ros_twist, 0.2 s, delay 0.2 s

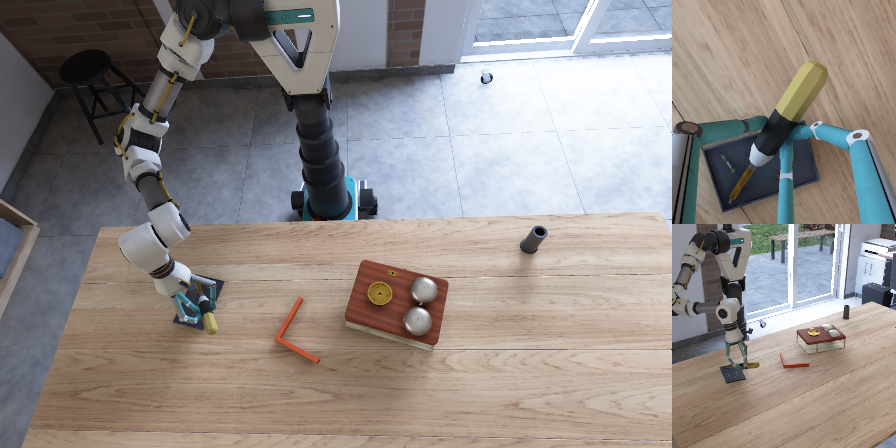R 600 -288 808, 21 12 -97, 53 -85 1, 17, tips 0 -27 199, 5 7 196, -6 7 196. Base. Camera 908 167 1808, -49 -9 -86, -2 100 -9

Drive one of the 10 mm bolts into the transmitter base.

twist: {linear: {x: -0.014, y: 0.019, z: 0.005}, angular: {x: 0.00, y: -0.01, z: 0.19}}
gripper: {position: 0.019}
thumb: {thumb_x: 0.000, thumb_y: 0.000, thumb_z: 0.000}
index: {index_x: 0.000, index_y: 0.000, index_z: 0.000}
middle: {middle_x: 0.000, middle_y: 0.000, middle_z: 0.000}
cmd_vel: {linear: {x: 0.000, y: 0.000}, angular: {z: 0.00}}
